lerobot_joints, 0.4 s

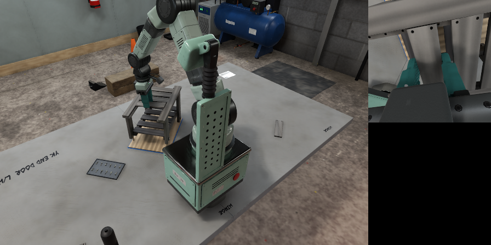R joints 6 30 12 114 -13 40 -24, 421 -11 977, -5 -4 -100, 62 -78 0, 37. Camera -491 473 1644, 63 -48 -61, -62 -79 -2
{"j1.pos": 6.0, "j2.pos": 30.0, "j3.pos": 12.1, "j4.pos": 114.5, "j5.pos": -12.6, "j6.pos": 40.0, "j7.pos": -24.0, "grip.pos": 39}

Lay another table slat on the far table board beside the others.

{"j1.pos": 7.8, "j2.pos": 29.7, "j3.pos": 13.2, "j4.pos": 116.2, "j5.pos": -11.3, "j6.pos": 36.3, "j7.pos": -25.6, "grip.pos": 29}
